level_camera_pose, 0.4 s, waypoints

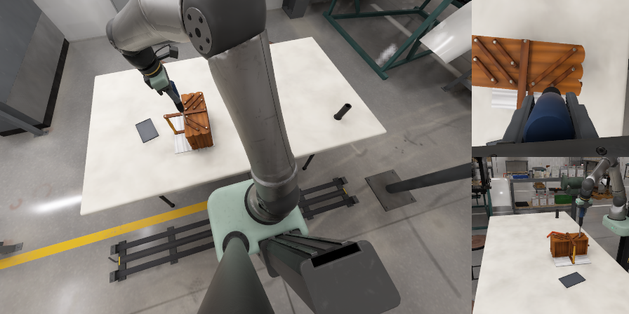R -232 459 460, 22 97 9, 39 0 -92, 34. Base. Camera 798, 0 92 40, 100 0 0
R442615365522597509539500408034 B500500500

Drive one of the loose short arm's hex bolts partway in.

R442613365522597509538500408024
